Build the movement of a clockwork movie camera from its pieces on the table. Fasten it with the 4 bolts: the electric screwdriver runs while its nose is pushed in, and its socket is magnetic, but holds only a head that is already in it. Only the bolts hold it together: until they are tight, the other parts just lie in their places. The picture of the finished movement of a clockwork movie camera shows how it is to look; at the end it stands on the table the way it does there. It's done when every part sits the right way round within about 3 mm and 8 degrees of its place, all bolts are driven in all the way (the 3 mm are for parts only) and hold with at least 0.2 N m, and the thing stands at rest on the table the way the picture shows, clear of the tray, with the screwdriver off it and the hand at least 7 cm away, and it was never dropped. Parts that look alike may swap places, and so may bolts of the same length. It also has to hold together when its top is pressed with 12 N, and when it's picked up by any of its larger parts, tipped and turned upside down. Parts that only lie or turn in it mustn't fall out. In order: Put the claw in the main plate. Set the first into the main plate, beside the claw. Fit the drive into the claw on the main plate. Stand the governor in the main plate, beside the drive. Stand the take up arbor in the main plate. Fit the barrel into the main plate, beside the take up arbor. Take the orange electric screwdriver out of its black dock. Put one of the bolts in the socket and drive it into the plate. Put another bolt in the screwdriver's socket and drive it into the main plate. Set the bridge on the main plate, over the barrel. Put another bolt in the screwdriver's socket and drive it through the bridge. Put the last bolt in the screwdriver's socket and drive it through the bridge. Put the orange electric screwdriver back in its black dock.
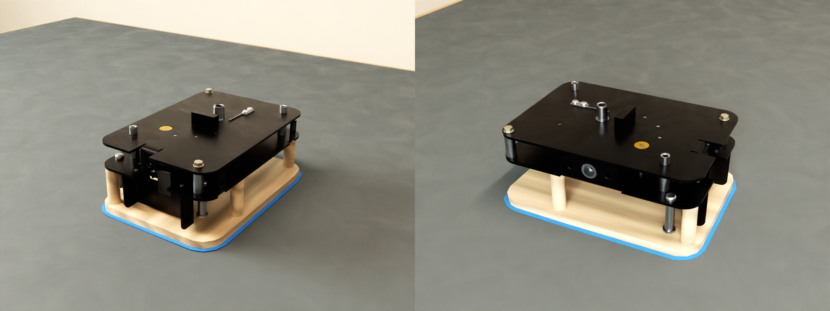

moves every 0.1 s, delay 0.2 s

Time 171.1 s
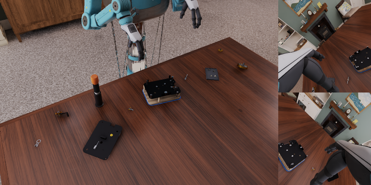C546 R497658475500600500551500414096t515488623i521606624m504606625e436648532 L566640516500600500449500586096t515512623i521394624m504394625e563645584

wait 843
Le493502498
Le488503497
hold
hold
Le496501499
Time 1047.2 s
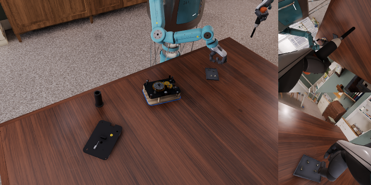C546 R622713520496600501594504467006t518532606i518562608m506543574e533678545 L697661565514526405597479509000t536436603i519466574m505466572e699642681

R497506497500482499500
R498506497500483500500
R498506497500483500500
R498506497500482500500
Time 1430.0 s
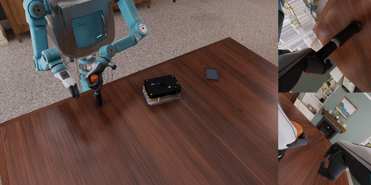C546 R425694431516597479558474423006t517532606i518562608m507544574e364696500 L450692441528527408595476522000t535455619i520459604m505460591e501672546

Lt488534498i499461500m500456511
Lt491518497i498483497m500481501
Lt495510497m500490499
hold
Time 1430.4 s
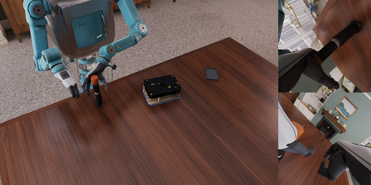C546 R425694431516597479558474423006t517532606i518562608m507544574e364696500 L450692441528527408595476521095t518508624i521397625m504398626e502672546

hold
L499500502m500499500
L498500508
L496500515
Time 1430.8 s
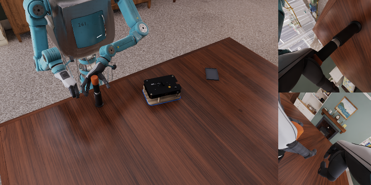C546 R425694431516597479558474423006t517532606i518562608m507544574e364696500 L449692441528527408595476521096t515512623i521394624m504394625e502672546

L493500523
L491501529
L490500532
L490500533
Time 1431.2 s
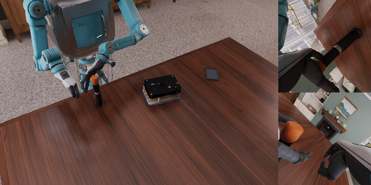C546 R425694431516597479558474423006t517532606i518562608m507544574e364696500 L447692450528527408595476521096t515512623i521394624m504394625e502677552

L491500532
L492500527
L494500520
L496500512
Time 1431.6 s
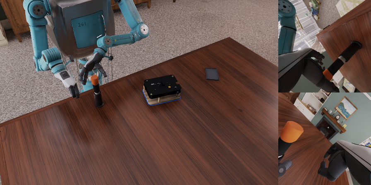C546 R425694431516597479558474423006t517532606i518562608m507544574e364696500 L443692464528527408595476521096t515512623i521394624m504394625e503682561

L498500505
hold
hold
hold
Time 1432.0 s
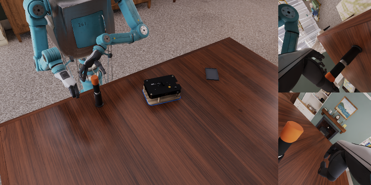C546 R425694431516597479558474423006t517532606i518562608m507544574e364696500 L442692467528527408595476521096t515512623i521394624m504394625e502683563

Le502498499
hold
hold
hold
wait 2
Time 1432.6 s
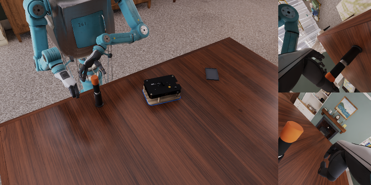C546 R425694431516597479558474423006t517532606i518562608m507544574e364696500 L442692467528527408595476521096t515512623i521394624m504394625e503683562

hold
hold
hold
hold
